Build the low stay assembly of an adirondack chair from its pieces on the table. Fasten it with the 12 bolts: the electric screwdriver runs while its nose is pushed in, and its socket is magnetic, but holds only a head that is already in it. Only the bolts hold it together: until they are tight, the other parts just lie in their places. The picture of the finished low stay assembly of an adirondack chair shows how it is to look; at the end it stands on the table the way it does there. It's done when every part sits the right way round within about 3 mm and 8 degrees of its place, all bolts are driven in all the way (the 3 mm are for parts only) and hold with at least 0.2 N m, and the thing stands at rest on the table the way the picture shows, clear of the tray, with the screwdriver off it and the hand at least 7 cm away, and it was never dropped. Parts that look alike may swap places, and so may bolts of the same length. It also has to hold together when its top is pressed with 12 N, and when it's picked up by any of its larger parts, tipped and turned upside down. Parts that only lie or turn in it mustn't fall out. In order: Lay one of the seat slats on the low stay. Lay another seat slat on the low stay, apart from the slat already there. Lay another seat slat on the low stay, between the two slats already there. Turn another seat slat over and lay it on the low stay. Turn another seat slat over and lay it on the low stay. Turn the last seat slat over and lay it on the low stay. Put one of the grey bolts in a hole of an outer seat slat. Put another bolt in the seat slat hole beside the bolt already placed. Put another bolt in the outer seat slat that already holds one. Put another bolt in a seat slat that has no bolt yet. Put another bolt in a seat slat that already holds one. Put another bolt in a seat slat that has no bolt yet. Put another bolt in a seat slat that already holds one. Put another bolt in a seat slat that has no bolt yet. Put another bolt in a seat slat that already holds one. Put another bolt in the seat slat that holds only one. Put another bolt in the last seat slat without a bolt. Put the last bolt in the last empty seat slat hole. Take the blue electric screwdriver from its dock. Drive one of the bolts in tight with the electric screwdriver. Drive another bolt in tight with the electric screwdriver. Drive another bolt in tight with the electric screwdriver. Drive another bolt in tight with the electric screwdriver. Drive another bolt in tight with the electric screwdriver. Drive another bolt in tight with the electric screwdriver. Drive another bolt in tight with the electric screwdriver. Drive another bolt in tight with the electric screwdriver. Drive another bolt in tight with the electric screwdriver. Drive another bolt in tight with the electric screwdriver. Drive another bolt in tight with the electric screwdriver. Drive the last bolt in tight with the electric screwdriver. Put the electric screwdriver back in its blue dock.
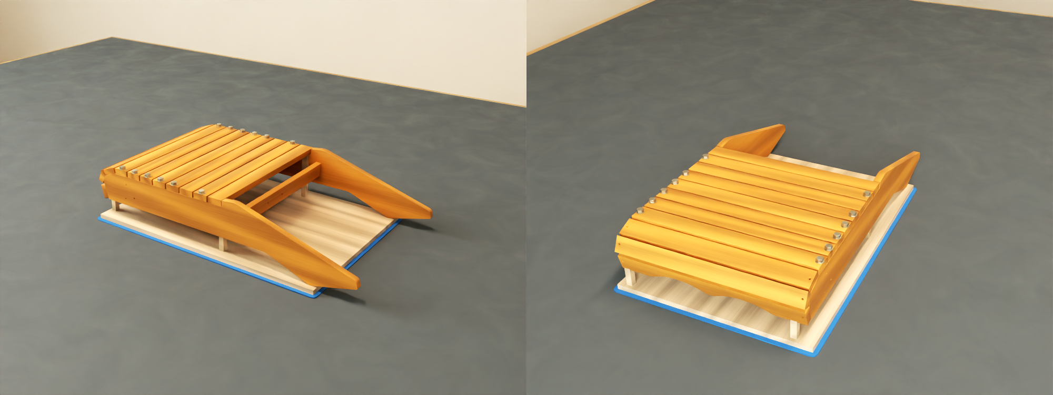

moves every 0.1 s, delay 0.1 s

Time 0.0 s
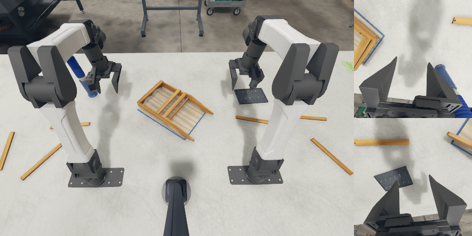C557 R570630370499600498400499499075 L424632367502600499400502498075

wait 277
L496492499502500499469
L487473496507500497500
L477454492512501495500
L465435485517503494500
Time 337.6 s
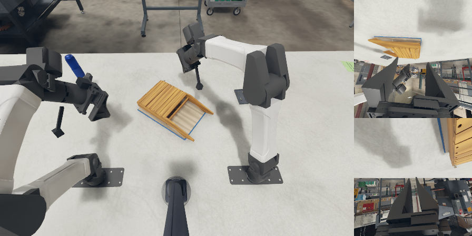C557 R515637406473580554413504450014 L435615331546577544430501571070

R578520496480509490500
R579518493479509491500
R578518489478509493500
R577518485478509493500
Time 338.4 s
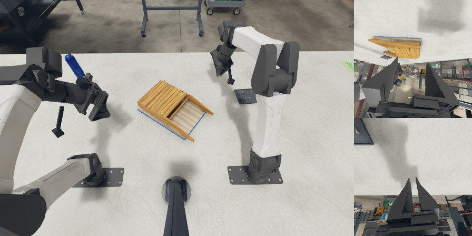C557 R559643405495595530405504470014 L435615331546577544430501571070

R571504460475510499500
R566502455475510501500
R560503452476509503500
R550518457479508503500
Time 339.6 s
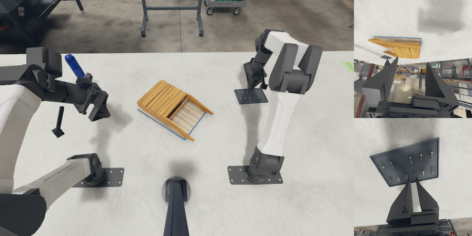C557 R592650390499600503400500490014 L435615331546577544430501571070

R498509500498499501500
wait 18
R498508500
hold
hold
hold
R498507500
R499503501499499500500
R500500501500500500500
R500499501501500500500
hold
hold
R500499502
hold
R496506501499500501500
R490516499496501503500
R488521498495501504500
R488524498494501504500
R491519498495500503500
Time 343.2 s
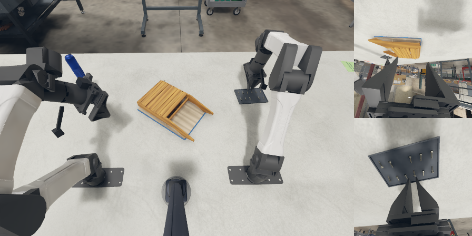C557 R591652390498600501400498491014 L435615331546577544430501571070

R496508500498500501500
R500499501501500499500
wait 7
R500502501500500500500
R500512498497500500500
R500517497496500501500
R500519497495500501500
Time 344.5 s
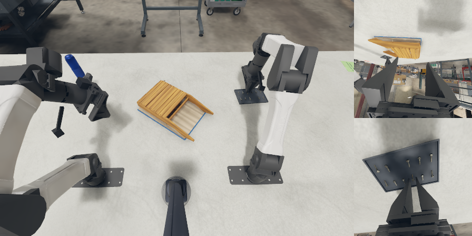C557 R591654389498600499400498491014 L435615331546577544430501571070

R500516498496500500500
R500509500498500500500
R500503501500500500500
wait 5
R500503502500500500486
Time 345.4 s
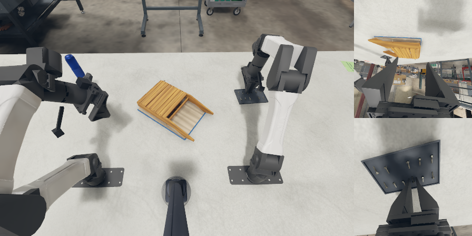C557 R591656389497600498400497491014 L435615331546577544430501571070

hold
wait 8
R500497500500499500500
R505475496500496498500
R512456487499490495500
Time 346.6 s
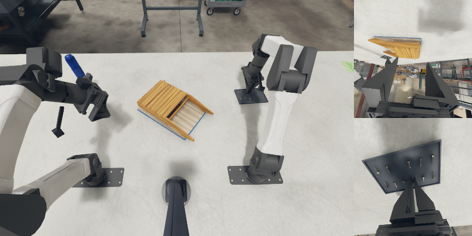C557 R591656389498600498400498490006 L435615331546577544430501571070

R524460471493476490500
R536471455488462486500
R544480441483451485500
R546491430476446485500
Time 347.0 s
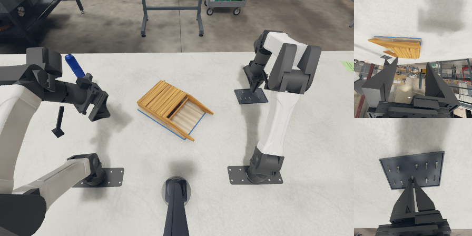C557 R596649380507599490405504470006 L435615331546577544430501571070

R544495433474446487500
R541495443476449489500
R535495458483457491500
R528498474489467493500
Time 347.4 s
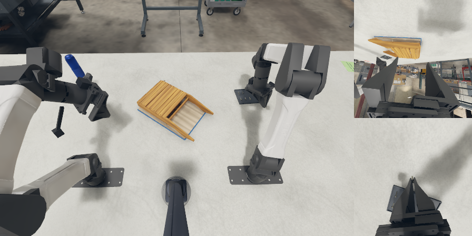C557 R605650358523593470426496432006 L435615331546577544430501571070

R518509490496480495500
R510520501501491496500
R504521506504498498500
R501516506
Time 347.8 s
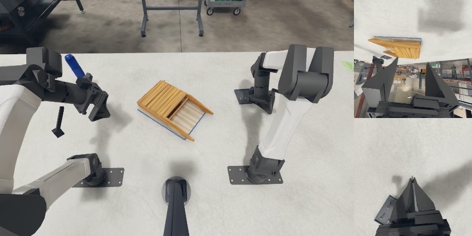C557 R608653355529591470437495423006 L435615331546577544430501571070

R500507506504501499500
R500500504
R500498502
R500498501501501500500
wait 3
R500500501
R500505499498501500500
R500510497496500500500
R500511497
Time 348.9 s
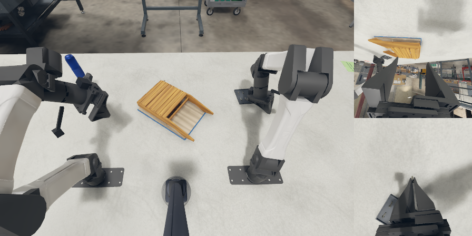C557 R608654356530591473437497423006 L435615331546577544430501571070

hold
R500506499498500500500
R500501501500500500500
hold
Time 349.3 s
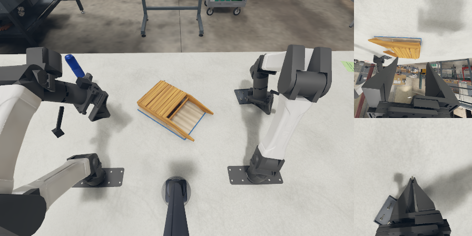C557 R608655356530591471437496423006 L435615331546577544430501571070

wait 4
R500501501500500500515
R500501501500500500506
hold
hold
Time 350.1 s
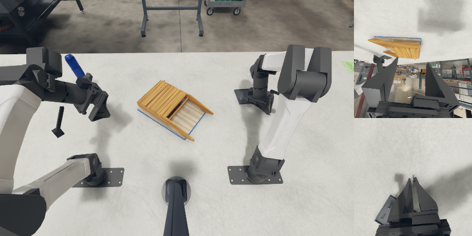C557 R609655356530591472437497422012 L435615331546577544430501571070

hold
hold
hold
hold
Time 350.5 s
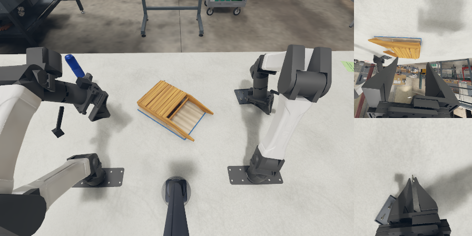C557 R609655356530591472437497422012 L435615331546577544430501571070

hold
hold
hold
hold
hold
hold
hold
hold
hold
hold
hold
hold
hold
hold
R499501499500501501488
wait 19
R498499500
R495481503501500501500
R490462509504501501500
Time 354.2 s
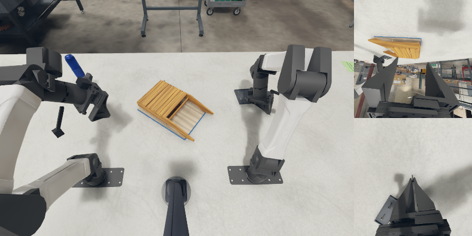C557 R608655356530591471437496422006 L435615331546577544430501571070

R476458527514503502500
R460462548527505502500
R443475562535507504500
R432490567538507507500
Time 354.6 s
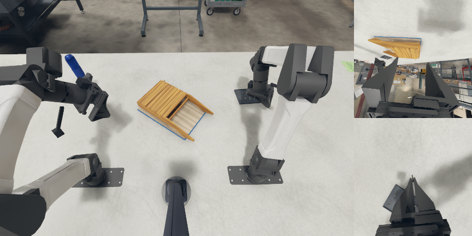C557 R604647363530593480437504423006 L435615331546577544430501571070

R427498566537508510500
R426499562536508513500
R424493559534507515500
R421487556533507517500
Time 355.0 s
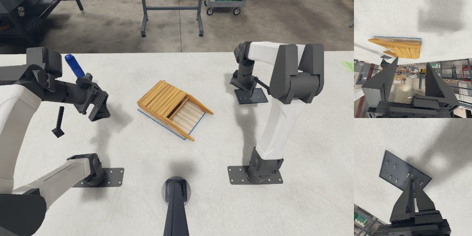C557 R586648377524597505434520428006 L435615331546577544430501571070

R417481552532506518500
R414477548531505520500
R413473544529504522500
R413470541528503523500
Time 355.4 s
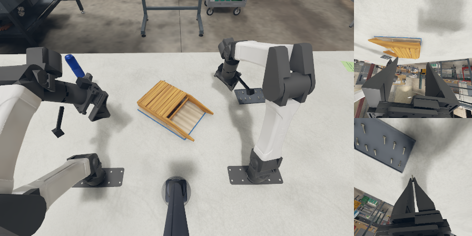C557 R562648389510595529429527435006 L435615331546577544430501571070

R412466537526502525500
R410463533524502525500
R408459528523501526500
R406456523521500527500
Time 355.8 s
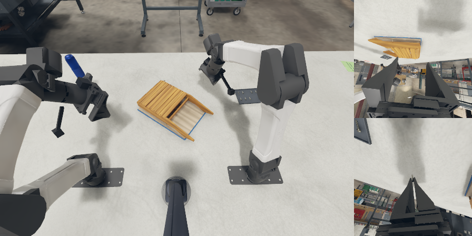C557 R540644395494589544425525439006 L435615331546577544430501571070

R406455517519499528500
R407454511517498529500
R409451506516498530500
R411447502514497530500
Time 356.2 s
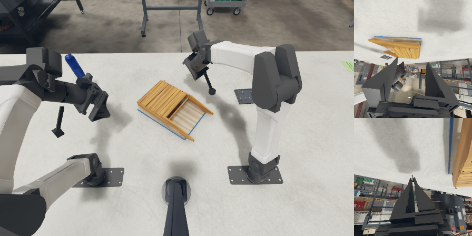C557 R516638397475581554422517439006 L435615331546577544430501571070

R413443497513497530500
R415443494512496530500
R424468491509496527500
R437500489505497522500
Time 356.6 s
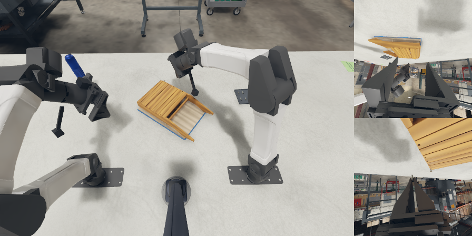C557 R498632395460571557422507437006 L435615331546577544430501571070

R459519492503498514500
R483533495501499506500
R498532498500500501500
R503524503
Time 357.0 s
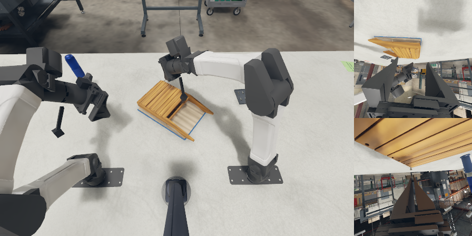C557 R487635392450564558424499435006 L435615331546577544430501571070

R502512504
R501502505
R501499505501500500500
hold
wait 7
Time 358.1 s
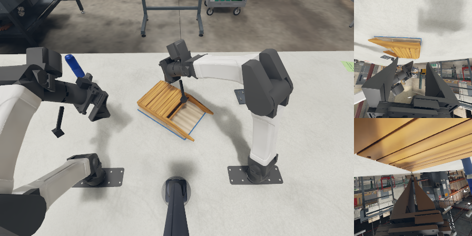C557 R487636392450563559424500435006 L435615331546577544430501571070

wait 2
R502502504500500499500
R504509505501499496500
R507516506501499493500
R508518507502499492500
R507517506502499492500
R505510505501500495500
R501501503501500499500
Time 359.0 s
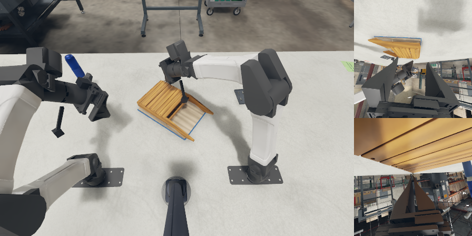C557 R488637393451564559425503434006 L435615331546577544430501571070

R500498502
hold
R500498502
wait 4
R500506502499500499500
R500516501498500498500
R500519501497500498500
hold
R499513501498500498500
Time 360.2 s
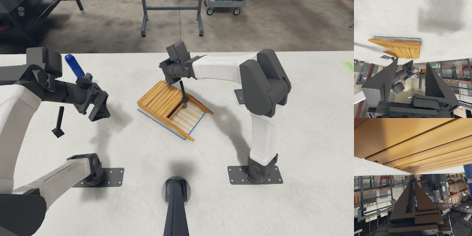C557 R488638393452565559425504434006 L435615331546577544430501571070

R499502501500500500500
R499496501
hold
hold
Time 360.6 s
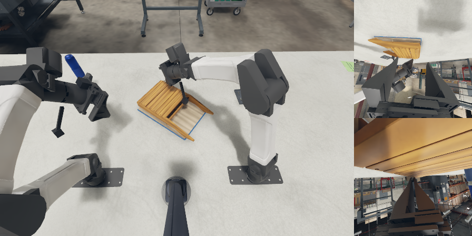C557 R488640392452566558425504434006 L435615331546577544430501571070

hold
hold
hold
R499496502501500500500
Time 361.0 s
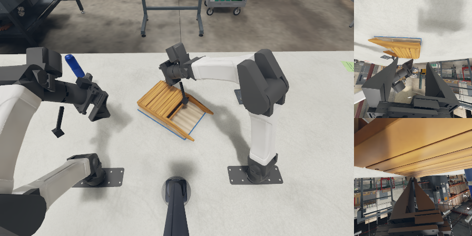C557 R488640393452566558425504434006 L435615331546577544430501571070

R498495504503498500500
R498494505505497499500
R498495503503498500500
R499497502502499500500
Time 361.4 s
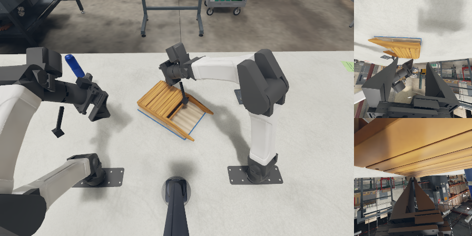C557 R488640393452566558425504434006 L435615331546577544430501571070

R499498501501500500500
hold
hold
hold
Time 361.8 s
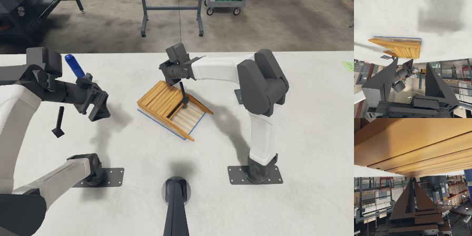C557 R488640393452566558426505433006 L435615331546577544430501571070

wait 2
R500497502501499499500
R500497502503497497500
R500497502503496497500
R500497501502498498500
R499497501501499500500
hold
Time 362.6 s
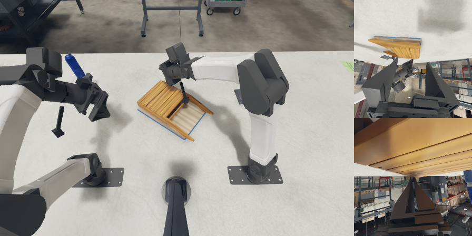C557 R488640393452566558427507432006 L435615331546577544430501571070

hold
hold
hold
hold
hold
R497498500501497500500
R495498499501496501500
R495498500501497501500
R497498501501499501500
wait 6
R498498501501500501514
R498498501501500501504
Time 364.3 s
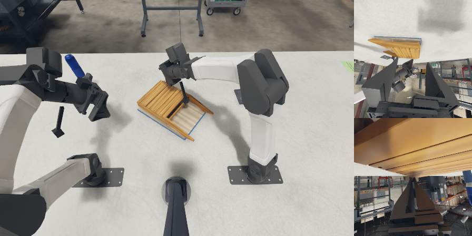C557 R488640393452566558427507432006 L435615331546577544430501571070

hold
hold
R498498501
hold
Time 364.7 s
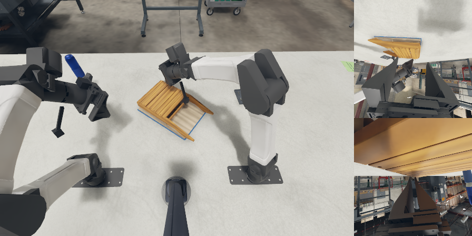C557 R488640393452565558427507432010 L435615331546577544430501571070

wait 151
R498497501
R502478503
R509456505501502500505
R524455510499504496500
R541464517496508492497
R562485523493511488500
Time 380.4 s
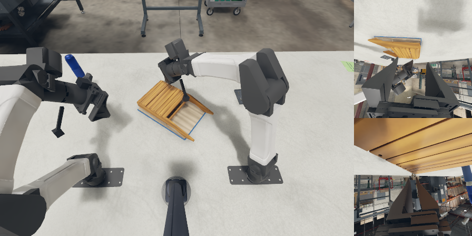C557 R489634395454567558426507433012 L435615331546577544430501571070

R580511525490513484500
R589524521487514483500
R590528516486514483500
R586526512486513484500
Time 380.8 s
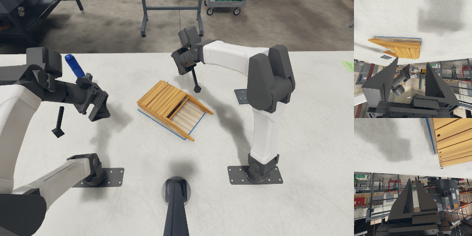C557 R508634402467574559419510442012 L435615331546577544430501571070

R583523509486512485500
R583521505486511485500
R583519502485511486500
R584518497485511487500
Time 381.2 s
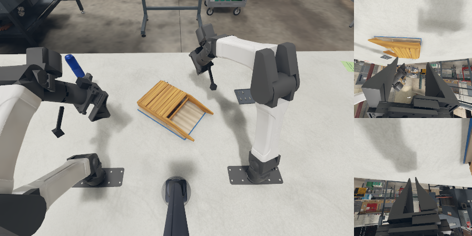C557 R530639406483583553414513452012 L435615331546577544430501571070

R583516492484511487500
R583515487483511488500
R582514484482511489500
R581513480481511490500
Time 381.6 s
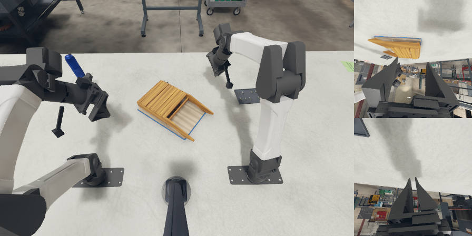C557 R556642405498590543409516462012 L435615331546577544430501571070

R581514475481511491500
R580513470480511492500
R579511466479511493500
R577507463479511494500
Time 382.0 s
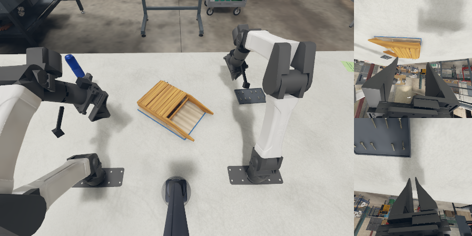C557 R578645399509595529406517472012 L435615331546577544430501571070

R575504461479510495500
R572502456478510496500
R568501452477509497500
R558513455480508498500
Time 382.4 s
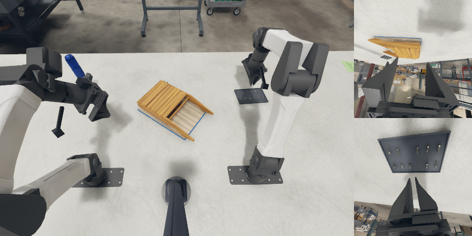C557 R598645390514598512403516481012 L435615331546577544430501571070

R545527462485506498500
R528532476492504499500
R512532490498501499500
R504526500501500500500
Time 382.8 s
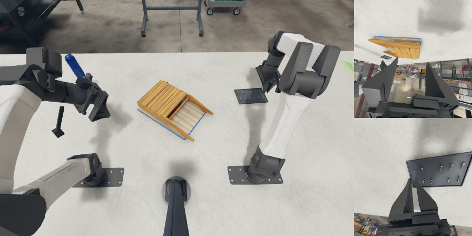C557 R609650380515599500402515486012 L435615331546577544430501571070

R501517507
R502509508
R501504505
hold
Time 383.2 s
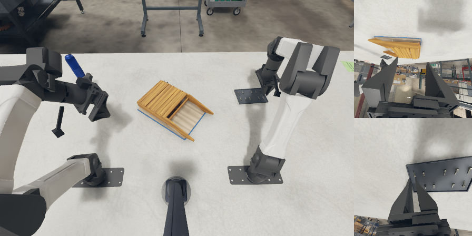C557 R609652382516599504402516487012 L435615331546577544430501571070

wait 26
R499506498498497501500
R497511494494494501500
R496515492492491502500
R496517492491490502500
R497515493492492502500
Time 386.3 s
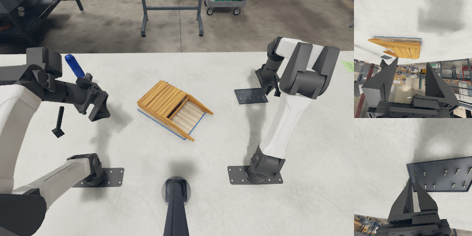C557 R610652382516599503403516483012 L435615331546577544430501571070

R498509495495496501500
R499502498499499500500
R500499499
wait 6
R498500499500500501500
R494500498500503502500
R492500497499504504500
R494500499500503502500
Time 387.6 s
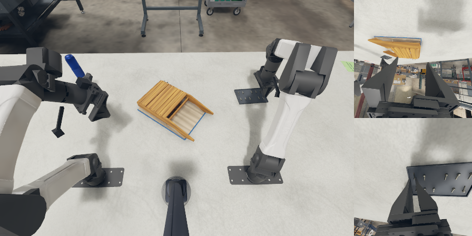C557 R610654381515599501403515481012 L435615331546577544430501571070

R498500500500501501500
R500499501
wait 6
R500500502
R499507499498500500500
R499515497496500501500
R498518496495500501500
R498519496
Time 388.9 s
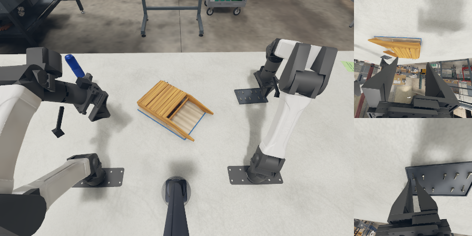C557 R609654381514599501403514482012 L435615331546577544430501571070

R498515497496500501500
R499506499499500500500
R499504499
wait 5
R499509499498500501500
R498513498497500501500
R498514498496500501500
hold
R499510498498500501500
R499505499499500500500
R500504499
hold
hold
hold
hold
R499504499499500500488
hold
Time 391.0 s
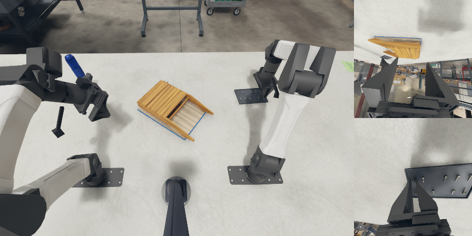C557 R609655381514599499403514482012 L435615331546577544430501571070

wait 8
R498504498
R497485495499497499500
R496462490498493498500
R496459476490482496500
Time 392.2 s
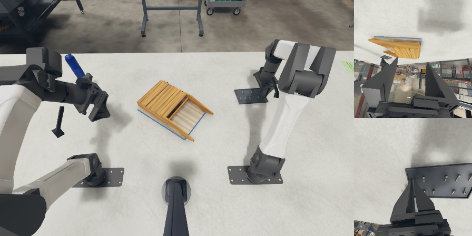C557 R609655380514599499403514481005 L435615331546577544430501571070

R497465460482470495500
R500472451477460494500
R502484443471454495500
R504493441468453496500
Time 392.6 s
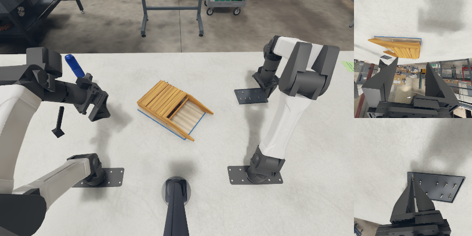C557 R607648370519597488411512456005 L435615331546577544430501571070

R506494448469455497500
R507495463477462498500
R508499479486470497500
R507508491494481497500
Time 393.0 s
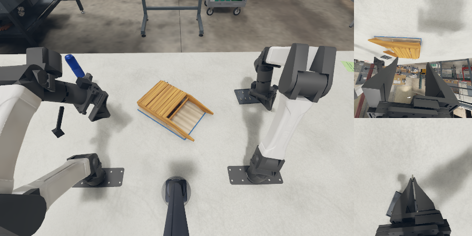C557 R607650357526592471429497429005 L435615331546577544430501571070

R506518499498491498500
R504520504501497498500
R502516507503500499500
R502510506
